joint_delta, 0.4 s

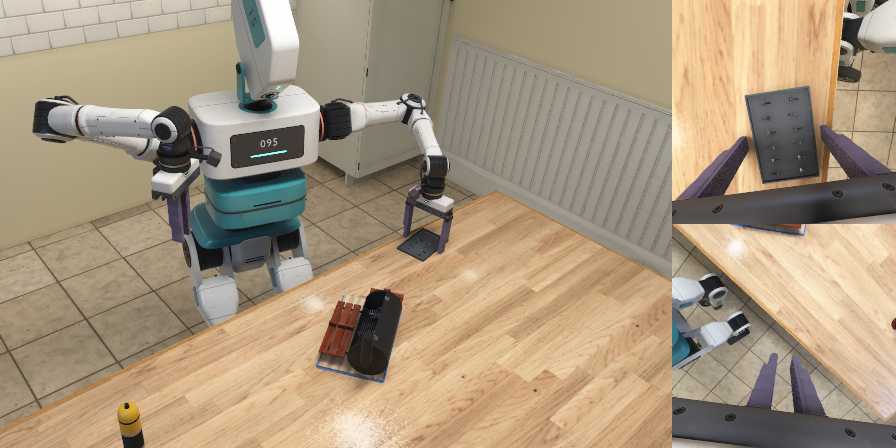R joints 148 57 -122 109 -57 99 -3, 373 -290 300, 0 0 -100, 76 -65 0, 21. L joints 109 108 -121 125 -102 83 -45, 267 459 16, 0 0 -100, -91 -42 0, 114. Torso joints 288. Base. Camera 1522 -521 1094, -74 39 -55, 44 90 6

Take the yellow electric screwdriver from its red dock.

R499502499505497496501500 L542514541512533576492500 T503 B500500500
